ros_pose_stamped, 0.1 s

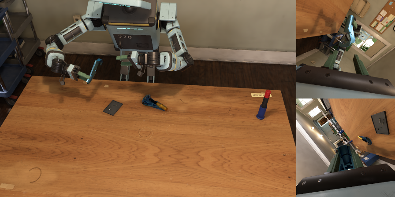R 605 -178 993, 24 95 -22, -40 -11 -91, 35. L 531 8 1080, -16 -95 -25, 31 -29 90, 50. Base. Camera 1944 378 2157, -72 -11 -69, -12 99 -3
right_pose: {position: {x: 0.6048, y: -0.1782, z: 0.9925}, orientation: {x: -0.743, y: 0.239, z: 0.040, w: 0.624}}
right_gripper: {position: 0.0350}
left_pose: {position: {x: 0.5310, y: 0.0075, z: 1.0801}, orientation: {x: 0.786, y: 0.077, z: -0.162, w: 0.592}}
left_gripper: {position: 0.0501}
base: {forward: 0.0000, left: 0.0000, turn_left: 0.000}

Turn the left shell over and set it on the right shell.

right_pose: {position: {x: 0.6020, y: -0.1491, z: 1.0125}, orientation: {x: -0.701, y: 0.188, z: 0.012, w: 0.688}}
right_gripper: {position: 0.0000}
left_pose: {position: {x: 0.5373, y: -0.0388, z: 1.0841}, orientation: {x: 0.736, y: 0.038, z: -0.184, w: 0.650}}
